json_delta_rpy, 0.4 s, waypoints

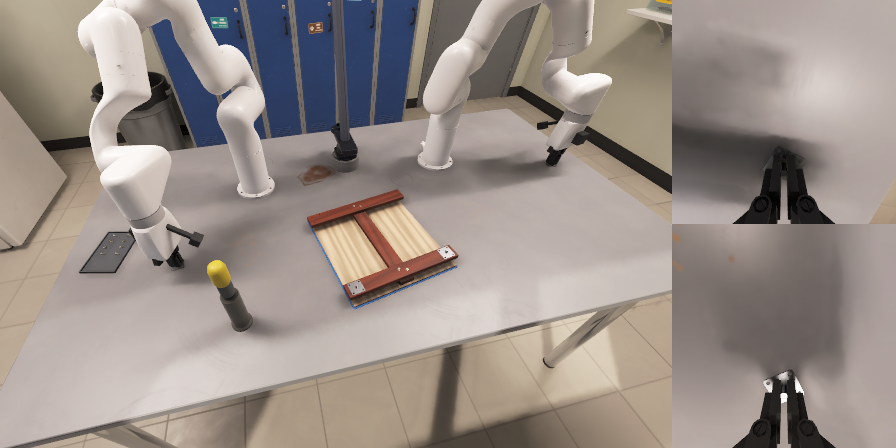R 348 -551 29, -1 0 -100, 95 -30 0, 6. L 177 733 28, 0 1 -100, -21 98 1, 5. Camera 940 -231 658, -69 14 -71, 22 98 -2

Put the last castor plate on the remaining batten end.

{"right": {"position": {"x": -0.2, "y": 0.9, "z": 69.6}, "rotation": {"roll": 3.1, "pitch": 0.2, "yaw": -8.0}, "grip": 0.00}, "left": {"position": {"x": 15.1, "y": -24.6, "z": 48.0}, "rotation": {"roll": -3.5, "pitch": -0.2, "yaw": -7.4}, "grip": 0.00}}
